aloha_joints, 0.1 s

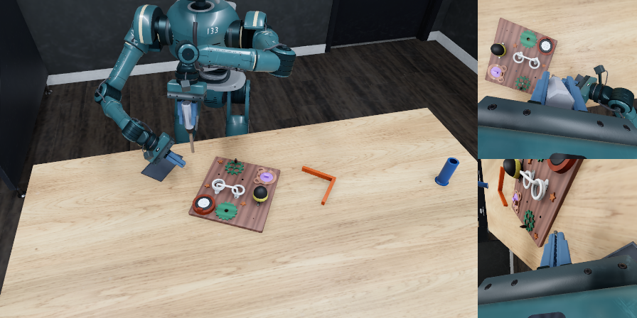R joints 46 26 -53 87 -94 66 7, 487 1 70, 0 75 -67, 54 -56 -63, 2. L joints 103 22 -81 89 -97 97 -114, 526 61 314, 34 0 -94, 0 -100 0, 28. Torso joints 348. Base. Camera 1373 361 1044, -69 -11 -72, -15 99 -1
[1.794, 0.383, -1.405, 1.558, -1.684, 1.685, -1.984, 0.25, 0.804, 0.457, -0.922, 1.516, -1.638, 1.152, 0.115, 0.02, 0.348, 0.000, 0.000, 0.000]

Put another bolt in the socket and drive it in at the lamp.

[1.795, 0.383, -1.404, 1.558, -1.683, 1.686, -1.985, 0.00, 0.754, 0.424, -0.862, 1.454, -1.536, 1.093, -0.249, 0.00, 0.349, 0.000, 0.000, 0.000]
